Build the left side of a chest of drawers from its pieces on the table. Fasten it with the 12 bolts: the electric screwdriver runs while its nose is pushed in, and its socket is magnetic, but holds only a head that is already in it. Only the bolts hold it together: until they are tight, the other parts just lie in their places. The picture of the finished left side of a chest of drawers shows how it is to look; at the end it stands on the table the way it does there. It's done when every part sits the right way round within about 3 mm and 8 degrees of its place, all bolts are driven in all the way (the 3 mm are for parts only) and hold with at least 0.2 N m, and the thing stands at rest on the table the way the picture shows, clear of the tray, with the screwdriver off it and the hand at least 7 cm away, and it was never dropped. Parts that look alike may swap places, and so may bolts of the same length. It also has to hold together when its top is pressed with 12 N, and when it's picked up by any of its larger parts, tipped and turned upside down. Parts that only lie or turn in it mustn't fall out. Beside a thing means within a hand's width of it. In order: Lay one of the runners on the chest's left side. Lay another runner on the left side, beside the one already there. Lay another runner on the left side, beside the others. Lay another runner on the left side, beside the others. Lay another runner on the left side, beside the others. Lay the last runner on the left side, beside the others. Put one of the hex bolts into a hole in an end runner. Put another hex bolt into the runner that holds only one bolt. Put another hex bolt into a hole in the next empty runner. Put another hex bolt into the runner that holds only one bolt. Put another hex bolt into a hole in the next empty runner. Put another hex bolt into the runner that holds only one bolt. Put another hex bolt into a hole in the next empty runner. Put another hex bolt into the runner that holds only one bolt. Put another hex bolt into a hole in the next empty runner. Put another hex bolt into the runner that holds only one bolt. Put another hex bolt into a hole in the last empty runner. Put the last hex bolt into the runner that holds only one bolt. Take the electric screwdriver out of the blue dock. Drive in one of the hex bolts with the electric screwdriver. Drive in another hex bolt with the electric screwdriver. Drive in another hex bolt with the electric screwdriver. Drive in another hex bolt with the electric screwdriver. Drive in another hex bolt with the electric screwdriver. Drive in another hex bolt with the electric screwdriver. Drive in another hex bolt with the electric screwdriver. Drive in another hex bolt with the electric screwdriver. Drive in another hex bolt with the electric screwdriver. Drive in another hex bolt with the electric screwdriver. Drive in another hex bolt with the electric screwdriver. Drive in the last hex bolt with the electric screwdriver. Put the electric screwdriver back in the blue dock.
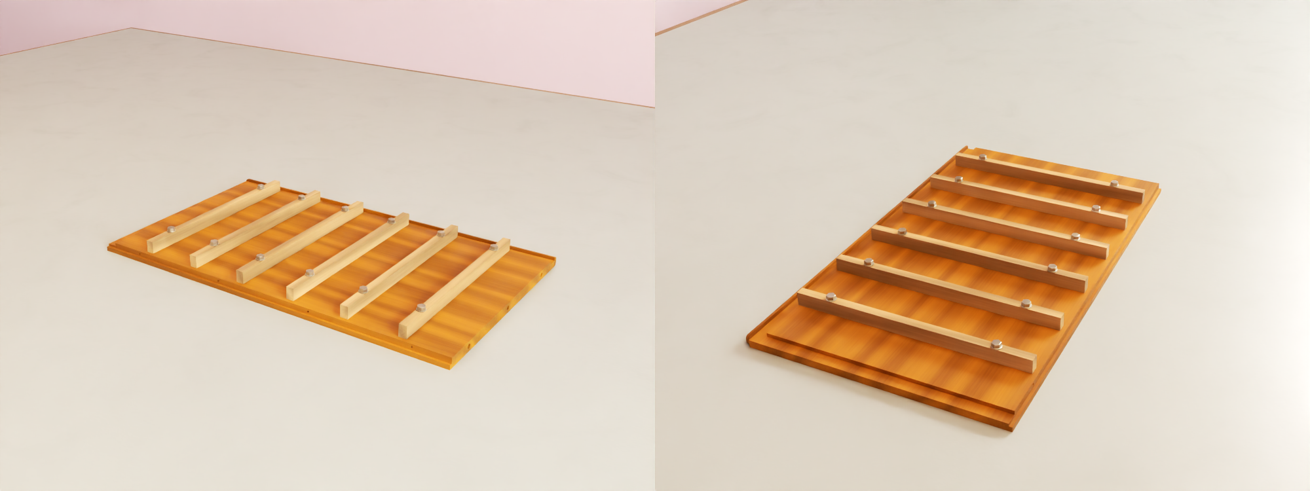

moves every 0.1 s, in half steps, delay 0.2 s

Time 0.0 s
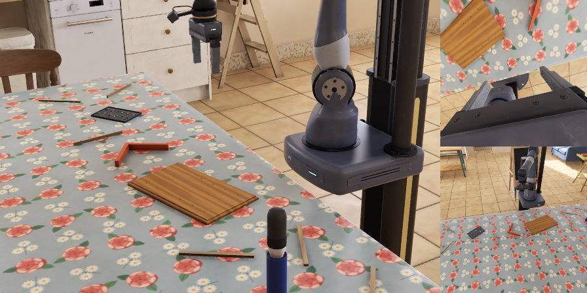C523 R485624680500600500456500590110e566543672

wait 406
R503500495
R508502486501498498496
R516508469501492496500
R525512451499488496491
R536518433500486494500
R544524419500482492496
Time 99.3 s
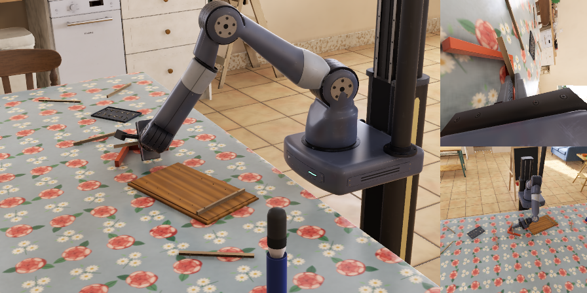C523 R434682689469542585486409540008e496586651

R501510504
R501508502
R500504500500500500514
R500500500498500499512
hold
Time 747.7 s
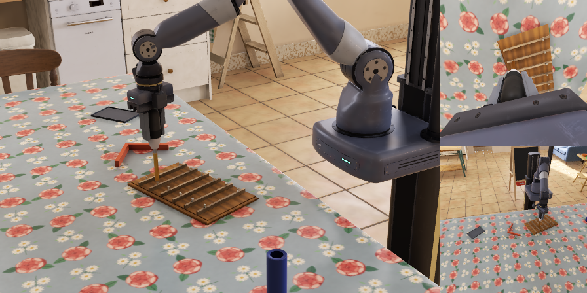C523 R452653627500600500572500570036e525554641

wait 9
R502498501
hold
R502500501
hold
R502500501
hold
R503500503
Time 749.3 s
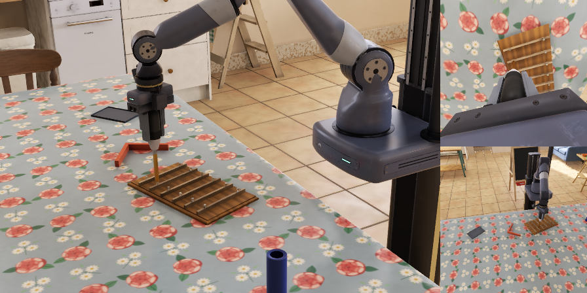C523 R451653627500600500572500570036e525554641

hold
R502500501
R500502500
hold
hold
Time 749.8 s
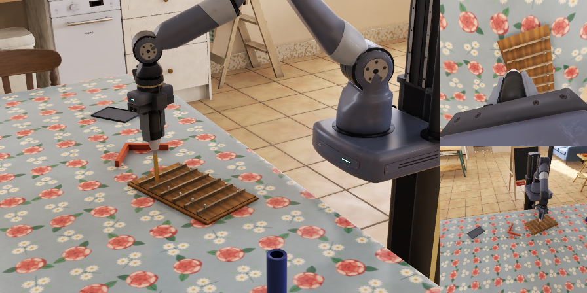C523 R452653627500600500572500570036e524554641

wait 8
R501500502
R501496502
R502490501
R500486500
R500486500
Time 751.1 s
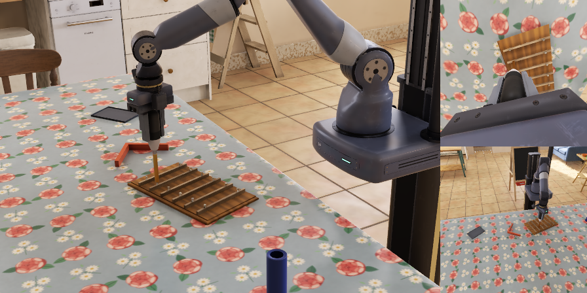C523 R451653627500600500572500570036e524554641

hold
hold
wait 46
R502496501499496502500
R501498502499484502500
R503498503500472500500
